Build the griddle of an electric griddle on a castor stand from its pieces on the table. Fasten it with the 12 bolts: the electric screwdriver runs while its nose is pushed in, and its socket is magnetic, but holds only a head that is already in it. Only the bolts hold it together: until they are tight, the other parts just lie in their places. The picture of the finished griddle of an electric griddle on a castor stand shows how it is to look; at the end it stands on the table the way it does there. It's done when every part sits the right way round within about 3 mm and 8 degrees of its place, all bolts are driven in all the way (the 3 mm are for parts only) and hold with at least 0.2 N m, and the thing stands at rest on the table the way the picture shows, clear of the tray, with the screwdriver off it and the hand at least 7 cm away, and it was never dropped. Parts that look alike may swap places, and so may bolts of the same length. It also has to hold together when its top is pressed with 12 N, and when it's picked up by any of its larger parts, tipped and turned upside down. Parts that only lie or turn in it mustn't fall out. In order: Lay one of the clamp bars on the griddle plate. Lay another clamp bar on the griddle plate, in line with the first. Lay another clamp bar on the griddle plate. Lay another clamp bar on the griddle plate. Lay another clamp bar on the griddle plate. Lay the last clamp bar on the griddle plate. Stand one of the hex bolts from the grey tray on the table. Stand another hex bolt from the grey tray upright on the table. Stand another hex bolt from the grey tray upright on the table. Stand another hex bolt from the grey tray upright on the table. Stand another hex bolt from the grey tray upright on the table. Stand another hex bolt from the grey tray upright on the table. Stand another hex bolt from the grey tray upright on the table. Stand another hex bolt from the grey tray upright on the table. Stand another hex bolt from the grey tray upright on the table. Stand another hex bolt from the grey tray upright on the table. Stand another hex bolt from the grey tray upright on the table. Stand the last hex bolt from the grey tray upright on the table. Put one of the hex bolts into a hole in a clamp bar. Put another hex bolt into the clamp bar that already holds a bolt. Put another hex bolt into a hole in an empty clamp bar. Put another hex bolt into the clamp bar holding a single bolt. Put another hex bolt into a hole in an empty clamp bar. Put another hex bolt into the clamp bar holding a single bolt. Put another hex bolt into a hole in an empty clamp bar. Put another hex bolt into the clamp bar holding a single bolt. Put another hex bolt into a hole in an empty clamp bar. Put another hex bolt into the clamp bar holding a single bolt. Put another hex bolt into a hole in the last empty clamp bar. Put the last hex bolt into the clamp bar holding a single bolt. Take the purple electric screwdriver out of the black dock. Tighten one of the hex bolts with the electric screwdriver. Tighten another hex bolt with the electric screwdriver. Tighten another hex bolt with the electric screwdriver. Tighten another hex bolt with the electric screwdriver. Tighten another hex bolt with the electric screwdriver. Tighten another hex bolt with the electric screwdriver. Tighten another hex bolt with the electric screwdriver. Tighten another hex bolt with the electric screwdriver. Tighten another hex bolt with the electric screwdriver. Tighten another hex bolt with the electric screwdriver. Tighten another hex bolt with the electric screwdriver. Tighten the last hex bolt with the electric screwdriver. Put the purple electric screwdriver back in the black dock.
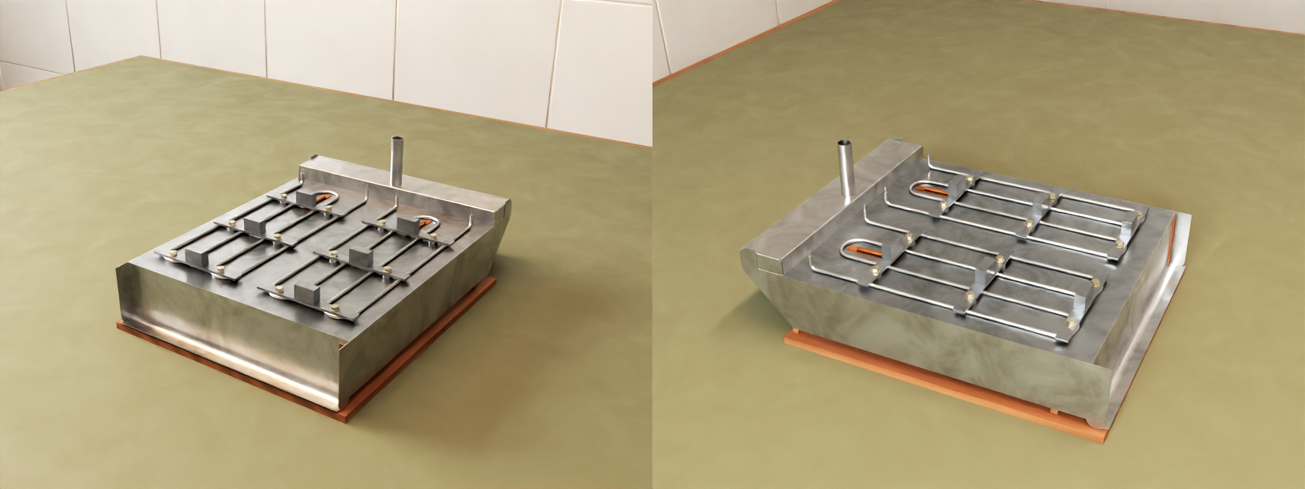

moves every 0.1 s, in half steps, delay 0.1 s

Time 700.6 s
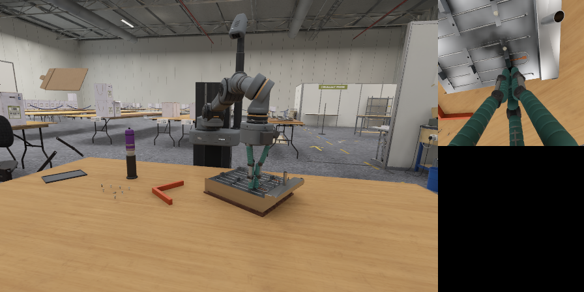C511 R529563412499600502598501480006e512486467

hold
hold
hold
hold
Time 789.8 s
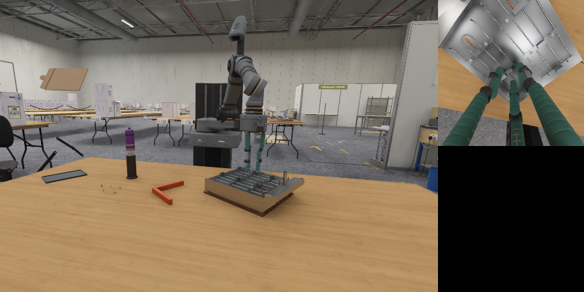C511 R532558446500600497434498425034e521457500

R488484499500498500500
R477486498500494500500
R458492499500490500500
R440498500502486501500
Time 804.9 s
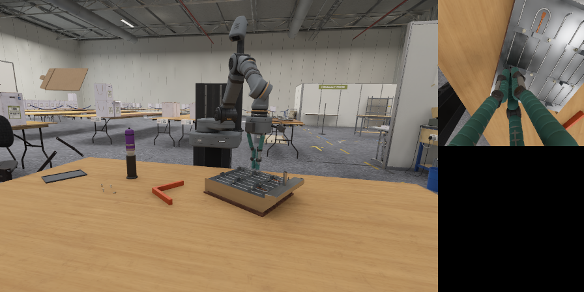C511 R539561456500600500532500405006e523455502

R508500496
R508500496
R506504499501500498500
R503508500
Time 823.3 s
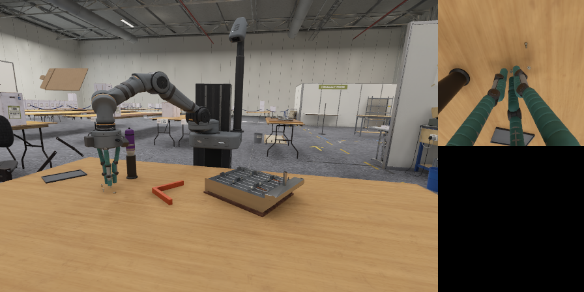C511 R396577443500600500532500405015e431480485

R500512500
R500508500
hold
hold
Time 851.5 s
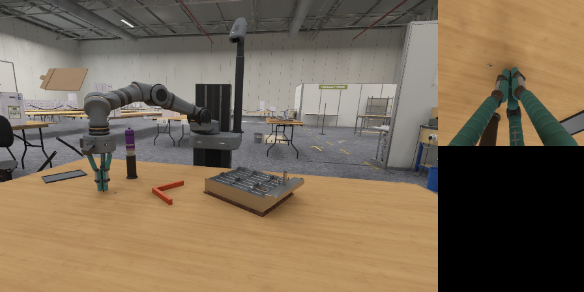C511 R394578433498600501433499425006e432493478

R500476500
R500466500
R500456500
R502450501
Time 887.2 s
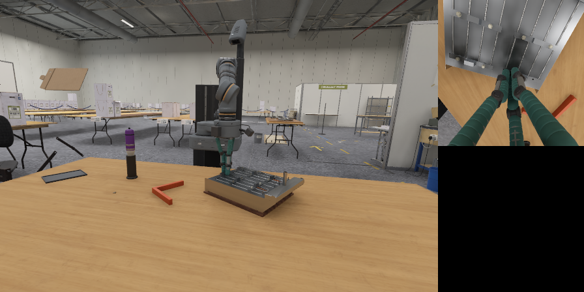C511 R509564447502600501532500405006e507461497

R503504500
R502504501
hold
R499504502
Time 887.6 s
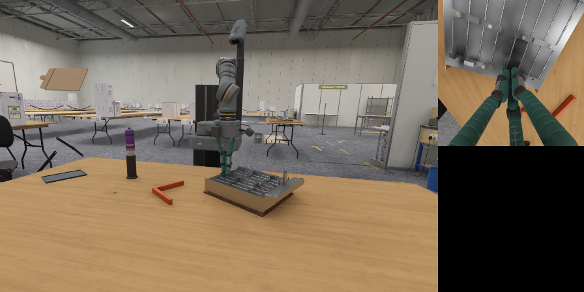C511 R509564447501600500532500405006e508461498

hold
R497504500
hold
R498504499
R500504500
hold
R500502500
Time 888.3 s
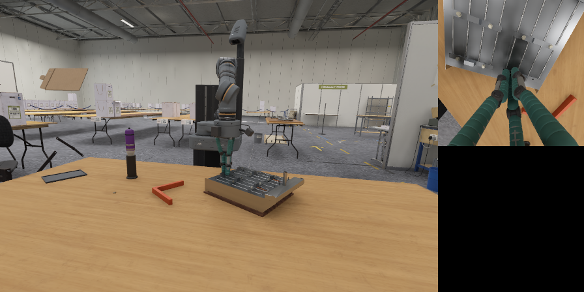C511 R509564447502600500532500405006e507461498

R500500500
R500500500500500500515
R500500500500500500506
hold
R500498500
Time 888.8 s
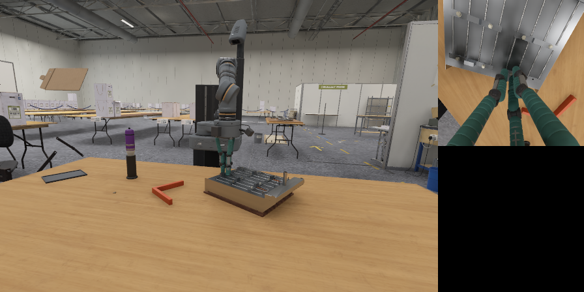C511 R509564447502600500532500405015e507461498

R500494500500500500522
R500486500
R500480500
R500480500
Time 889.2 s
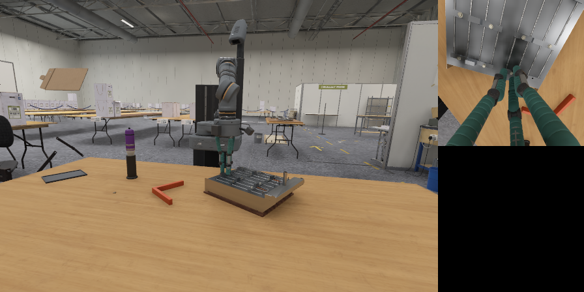C511 R509562447502600500532500405025e507460499

R500482500
R503488500
hold
R500500500
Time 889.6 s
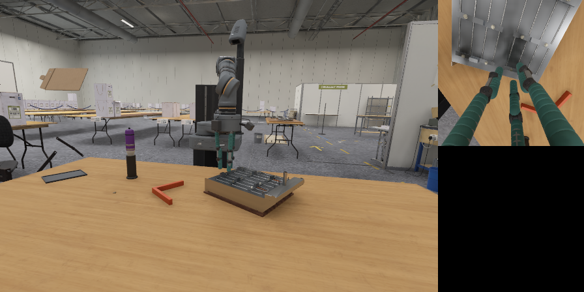C511 R509559447502600500532500405034e507459500

hold
hold
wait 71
R500498500
R500492500
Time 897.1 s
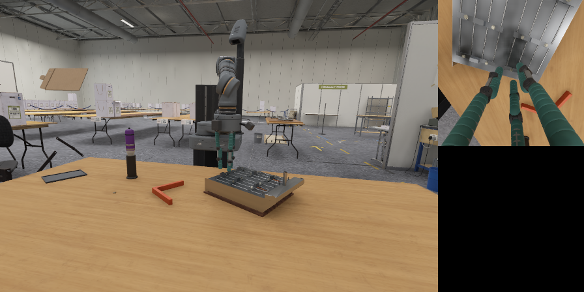C511 R509558447502600500532500405034e507459500

R496486499
R488482499500496500500
R478486496500492500500
R460494493500488500500
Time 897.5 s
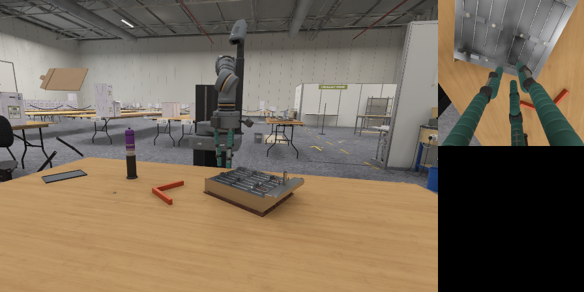C511 R506555446502600500534500406034e506458500

R443500490500484500500
R422500487500478500500
R409500484500472500500
R403500482500470500500
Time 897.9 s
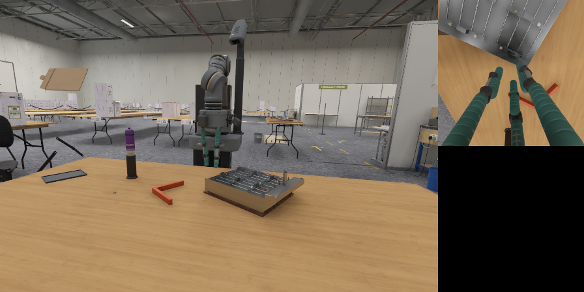C511 R490555444502600500550499413034e496458497

R402500481500470500500
R400500483500470500500
R400500483499470502500
R400500483499470502500
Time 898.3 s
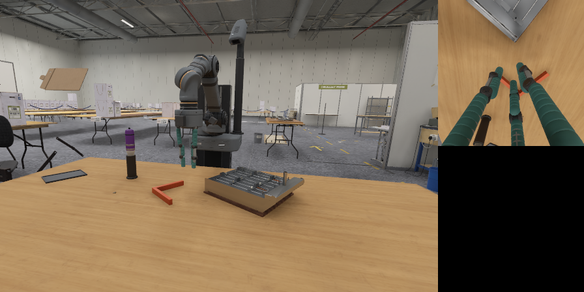C511 R468555440501600500568499427034e483460493

R402500484500470500500
R400500483499470502500
R400500483499470502500
R400500483498470499500
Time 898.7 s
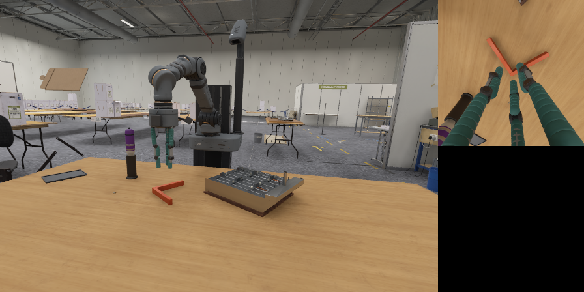C511 R446555436501600501583500445034e468464488

R400502483498470499500
R399502484499470502500
R402502484499470502500
R409504484499472502500
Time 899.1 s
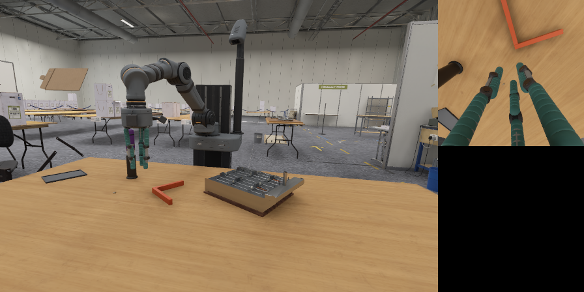C511 R425555433501600501594499466034e452472483

R418510486497476500500
R437522488497482500500
R456536492499488502500
R476550495499492502500
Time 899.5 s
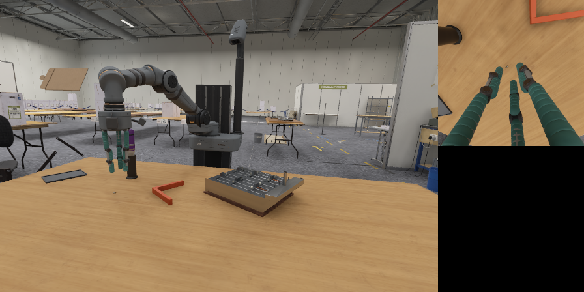C511 R410560430501600501598499480034e440481480

R491554496
R497552500
R500542500
R501530498
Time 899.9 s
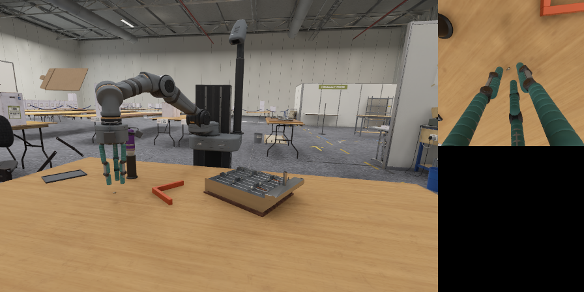C511 R409571430501600500598499481034e439484479

R500520500
R498512499
R500506500
hold
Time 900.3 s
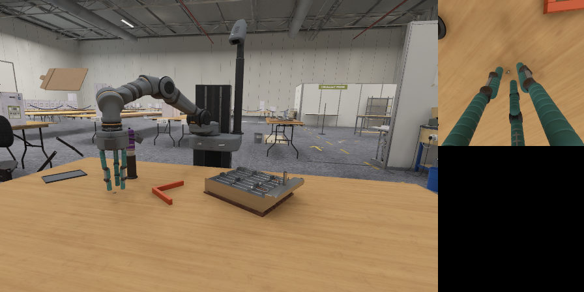C511 R409574430500600500598500481034e439485478

R500502500
hold
hold
hold
hold
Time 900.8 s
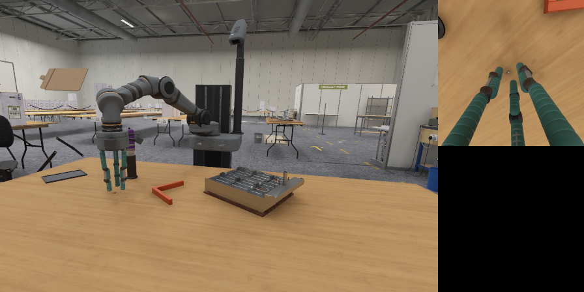C511 R409575430500600500598500481034e439485478

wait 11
R500500500500500500479
hold
hold
hold
hold
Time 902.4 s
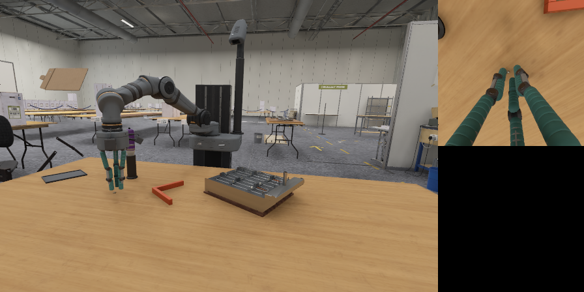C511 R409575430500600500598500481015e439485478

hold
hold
R500504500
R498510499498502499500
R498514499
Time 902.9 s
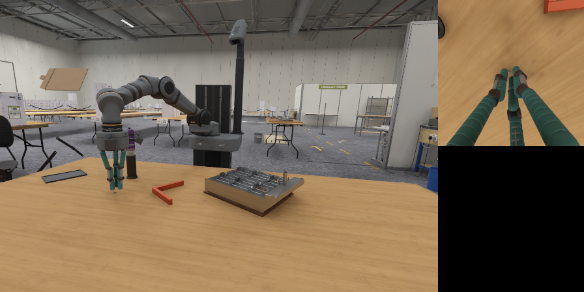C511 R409575430500600500598500481013e439485478

R497516500498502499500
R499514502
R500512500
R501510498
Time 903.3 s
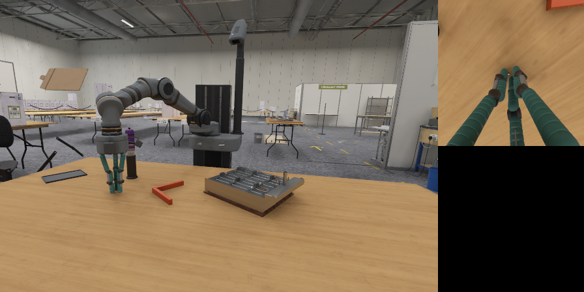C511 R408578430501600499598499480013e438486478

R500508500
hold
hold
hold
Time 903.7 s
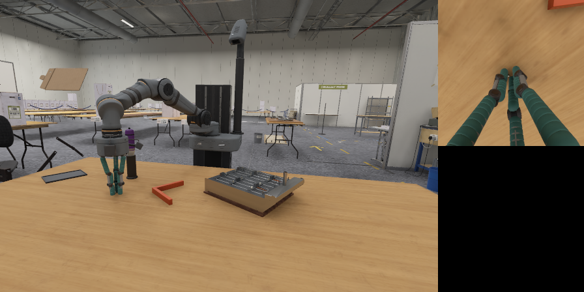C511 R408580430501600499598499480013e438487478

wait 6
R500500500500500500495
hold
hold
hold
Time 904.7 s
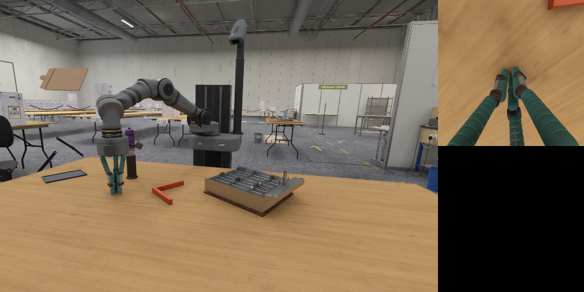C511 R408580430501600499598499480009e438487478

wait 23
R498496499
R498492499
R502486504
R509482512
